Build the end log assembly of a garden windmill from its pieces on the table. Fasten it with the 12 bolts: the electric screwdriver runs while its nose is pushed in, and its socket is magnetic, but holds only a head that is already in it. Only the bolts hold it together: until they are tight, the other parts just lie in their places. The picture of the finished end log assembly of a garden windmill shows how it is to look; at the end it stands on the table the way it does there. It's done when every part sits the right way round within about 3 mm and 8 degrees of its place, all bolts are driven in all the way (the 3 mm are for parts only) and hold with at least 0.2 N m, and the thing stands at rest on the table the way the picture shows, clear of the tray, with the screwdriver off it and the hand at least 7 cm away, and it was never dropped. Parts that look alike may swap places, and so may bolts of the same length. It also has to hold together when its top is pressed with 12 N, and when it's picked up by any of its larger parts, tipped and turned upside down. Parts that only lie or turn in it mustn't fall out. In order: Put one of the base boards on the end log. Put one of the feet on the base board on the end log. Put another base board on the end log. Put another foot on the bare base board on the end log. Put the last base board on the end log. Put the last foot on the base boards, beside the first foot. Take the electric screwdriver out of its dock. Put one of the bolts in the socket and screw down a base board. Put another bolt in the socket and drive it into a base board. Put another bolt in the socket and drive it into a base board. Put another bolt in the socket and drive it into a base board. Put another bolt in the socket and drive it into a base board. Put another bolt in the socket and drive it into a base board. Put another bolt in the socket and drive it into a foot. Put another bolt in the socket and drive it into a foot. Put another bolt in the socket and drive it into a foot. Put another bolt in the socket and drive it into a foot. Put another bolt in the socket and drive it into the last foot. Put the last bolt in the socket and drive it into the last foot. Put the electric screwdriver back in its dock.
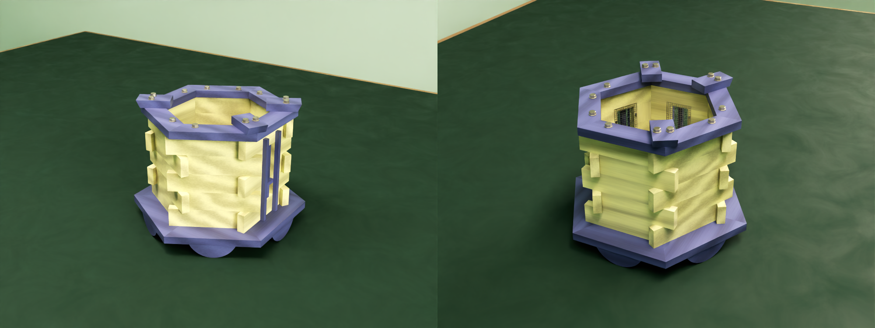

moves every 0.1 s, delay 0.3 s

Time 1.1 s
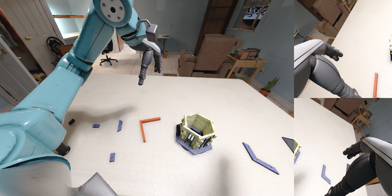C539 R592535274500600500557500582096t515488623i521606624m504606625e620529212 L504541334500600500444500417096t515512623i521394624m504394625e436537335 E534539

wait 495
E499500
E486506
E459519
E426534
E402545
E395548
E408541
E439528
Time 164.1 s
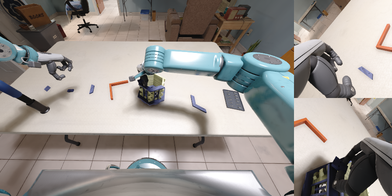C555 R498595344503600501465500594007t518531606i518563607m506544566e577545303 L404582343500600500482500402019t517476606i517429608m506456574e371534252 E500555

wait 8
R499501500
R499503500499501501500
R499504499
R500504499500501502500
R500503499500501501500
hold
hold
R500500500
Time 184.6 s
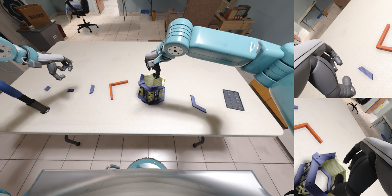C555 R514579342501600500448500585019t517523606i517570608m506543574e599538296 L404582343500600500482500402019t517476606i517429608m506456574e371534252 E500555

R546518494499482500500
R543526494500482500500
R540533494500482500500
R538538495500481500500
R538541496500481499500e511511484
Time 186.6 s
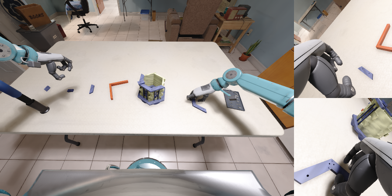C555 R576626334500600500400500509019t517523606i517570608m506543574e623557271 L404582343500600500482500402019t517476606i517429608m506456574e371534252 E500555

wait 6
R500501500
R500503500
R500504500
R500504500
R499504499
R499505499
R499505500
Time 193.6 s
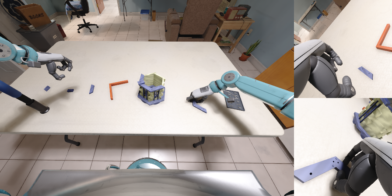C555 R576629333500600500401500510007t518532606i518563607m506544564e622558271 L404582343500600500482500402019t517476606i517429608m506456574e371534252 E500555

R480466510500524500500
R477465511500528500500
R476465512500530501500
R476466512500531501500e499484507
R476467511500531501500
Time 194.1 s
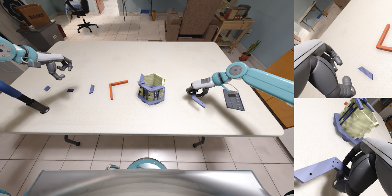C555 R570613337501600500407501536007t518532606i518563607m506544564e626552269 L404582343500600500482500402019t517476606i517429608m506456574e371534252 E500555

R477466511500531501500
R478467512500531500500
R477468513500532500500
R475469514500532500500
R472475515500531500500
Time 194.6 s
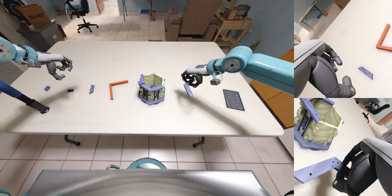C555 R557594343500600500444500583007t517532606i518563607m506544564e623544276 L404582343500600500482500402019t517476606i517429608m506456574e371534252 E500555

R469482515500531500500i501496498
R466490516500531500500e453493536
R464495517500531500500
R463498519500531500500
R463500520500530500500
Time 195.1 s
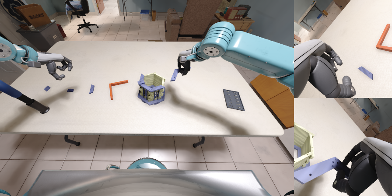C555 R542581351500600500498500600007t517532607i518562607m506544564e604541293 L404582343500600500482500402019t517476606i517429608m506456574e371534252 E500555

R466506518501527500500i500496499
R471513516501524500500
R479522511500518500500
R486528507500511500500e472510501
R493529504501505500500t501504498
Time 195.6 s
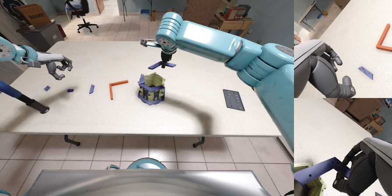C555 R523581360500600500549500587007t517532607i518562607m506544564e573541304 L404582343500600500482500402019t517476606i517429608m506456574e371534252 E500555

R497527502
R499520501500500500500
R500511500
R501505500
hold
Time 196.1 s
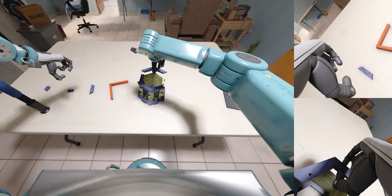C555 R518595363500600500562500579007t518532607i518562608m506544564e565547304 L404582343500600500482500402019t517476606i517429608m506456574e371534252 E500555

hold
Rt500504498
hold
hold
hold
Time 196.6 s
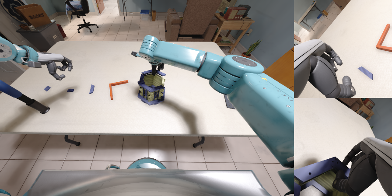C555 R518597363500600500562500579007t518532607i518562608m506544564e565548304 L404582343500600500482500402019t517476606i517429608m506456574e371534252 E500555

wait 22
Ri501496498
hold
hold
hold
hold
hold
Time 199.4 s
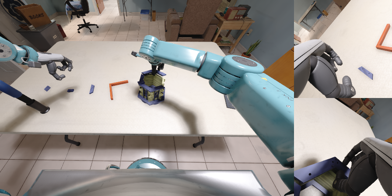C555 R518597363500600500562500579007t518532607i518562607m506544564e565548304 L404582343500600500482500402019t517476606i517429608m506456574e371534252 E500555

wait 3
R500500499
R500502499501500501500
R500503499502500502500
R500504498502500503500
R500503498
R500502498
R500501498500500501500
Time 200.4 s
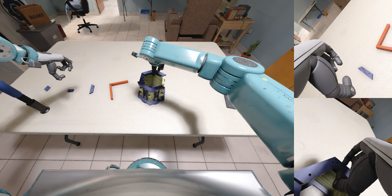C555 R518598363498600502562500579007t518532607i518562607m506544564e567549304 L404582343500600500482500402019t517476606i517429608m506456574e371534252 E500555

hold
hold
hold
hold
hold
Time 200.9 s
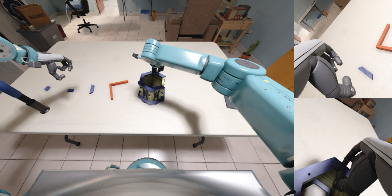C555 R518599362496600502562501579006t518532606i518562607m506544564e568550304 L404582343500600500482500402019t517476606i517429608m506456574e371534252 E500555

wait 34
R500499500500499500500
R499500500
hold
R499502500
hold
R499503500
hold
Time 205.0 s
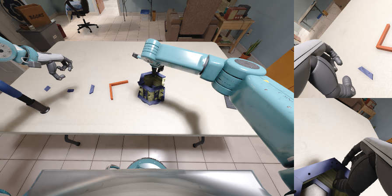C555 R518599362496600502561501579006t518532606i518562607m506544564e568549304 L404582343500600500482500402019t517476606i517429608m506456574e371534252 E500555

R500504500
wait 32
Ri500497500
hold
hold
hold
Ri501496499
hold
R500503500500499500500
hold
R500503501499498500500
hold
R501503500
Rt500504499
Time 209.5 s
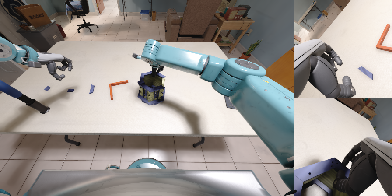C555 R518599362496600503560501580006t518532606i518562608m506544564e568550304 L404582343500600500482500402019t517476606i517429608m506456574e371534252 E500555

R501502500500501499500
hold
R500503500500500500500
hold
hold
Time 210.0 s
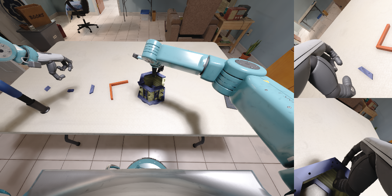C555 R518599363496600502560501580006t518532606i518561608m506544564e568550304 L404582343500600500482500402019t517476606i517429608m506456574e371534252 E500555

hold
hold
hold
hold
hold
hold
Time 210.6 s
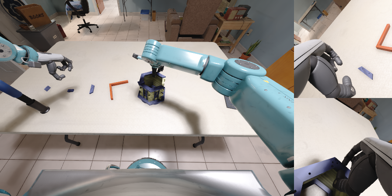C555 R518599363496600502560501580005t518532606i518561608m506544564e568550304 L404582343500600500482500402019t517476606i517429608m506456574e371534252 E500555

R500501500
hold
hold
hold
hold
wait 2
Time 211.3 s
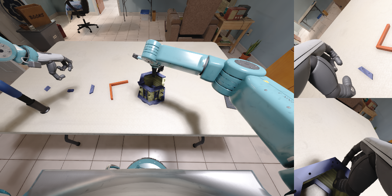C555 R518599362496600502560501580006t518532606i518562608m506544564e568550304 L404582343500600500482500402019t517476606i517429608m506456574e371534252 E500555

hold
hold
hold
hold
hold
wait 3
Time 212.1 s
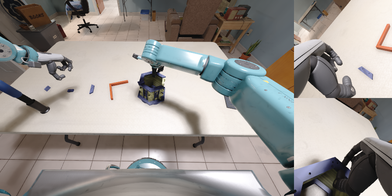C555 R518599362496600502560501580006t518532606i518561608m506544564e568550304 L404582343500600500482500402019t517476606i517429608m506456574e371534252 E500555

hold
hold
hold
hold
hold
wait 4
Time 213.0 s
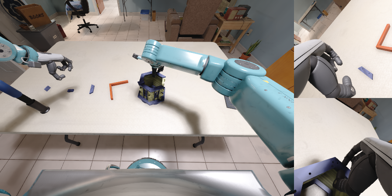C555 R518599362496600502560501580006t518532606i518561608m506544564e568550304 L404582343500600500482500402019t517476606i517429608m506456574e371534252 E500555

Rt500503499i500498499m500500502
Rt500501500i500499500
Rt500498500i500502500m500499504
Rt500496501i500504500
Rt500495502i500505500
Rt499496500i499504500m500500503
Rt500498499m500500505
Rm500500505
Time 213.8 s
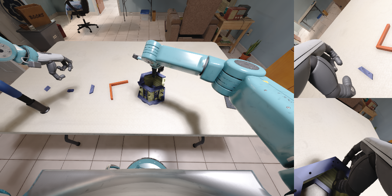C555 R518600362496600502560501580009t518530607i518564608m506543567e568550304 L404582343500600500482500402019t517476606i517429608m506456574e371534252 E500555

Rt500497500i500503500m500500504
Ri500502500
hold
Rm500500501
hold
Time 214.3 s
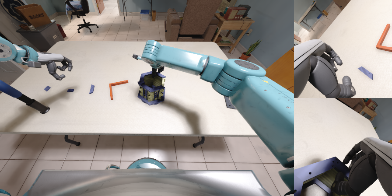C555 R518600362496600502560501580016t517525606i517569608m506543573e568550304 L404582343500600500482500402019t517476606i517429608m506456574e371534252 E500555

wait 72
R500497500
R500494500
R501489500
R500485499500499500500t499499500i499501500e503490502
R498481495500494500500
R495480491500489499500t500499500
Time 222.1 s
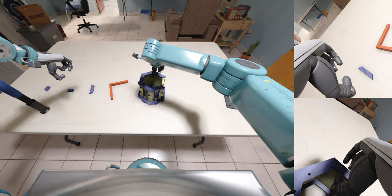C555 R518598362496600502560501580017t517524607i517569608m506543574e568550304 L404582343500600500482500402019t517476606i517429608m506456574e371534252 E500555

R490481487500483499500
R486484482500478500500
R484486478500474500500
R483487477500472499500e516492498
R482488477500471499500
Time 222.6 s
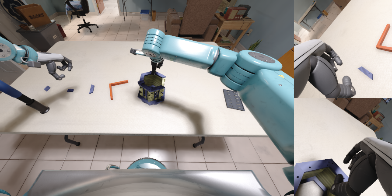C555 R514587357496600502539500592018t517523607i517570608m506543574e574544304 L404582343500600500482500402019t517476606i517429608m506456574e371534252 E500555

R483489477500471500500
R483488477500471500500
R483487476500471500500
R483489476500471499500e509493498
R483492475500471499500
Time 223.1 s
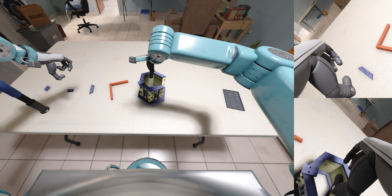C555 R505581344497600501487499599018t517523607i517570608m506543574e581541303 L404582343500600500482500402019t517476606i517429608m506456574e371534252 E500555

R483495474500471500500
R482498474499471500500
R482499474500471499500
R482499474500471499500
R481500474500471500500
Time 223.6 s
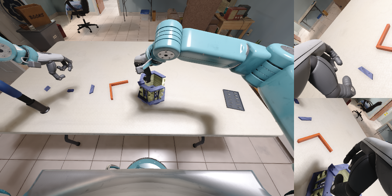C555 R496577331499600500438499578018t517523607i517570608m506543574e584540302 L404582343500600500482500402019t517476606i517429608m506456574e371534252 E500555

R480500475500471500500
R482500477500474500500
R484500480500477499500e489499503
R489500484500483499500
R494500489500488500500
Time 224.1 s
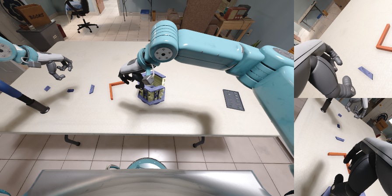C555 R486577317500600501407499536018t517523607i517570608m506543574e580541303 L404582343500600500482500402019t517476606i517429608m506456574e371534252 E500555

R497500494
R499500498499498500500
hold
R500500500500500500500
hold
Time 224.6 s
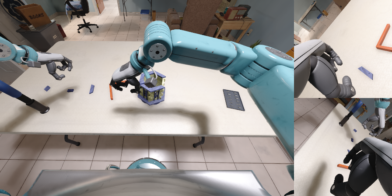C555 R483577312500600501402500518018t517523607i517570608m506543574e577541304 L404582343500600500482500402019t517476606i517429608m506456574e371534252 E500555

hold
hold
B501504500
B503510500
B505517500
B507524500
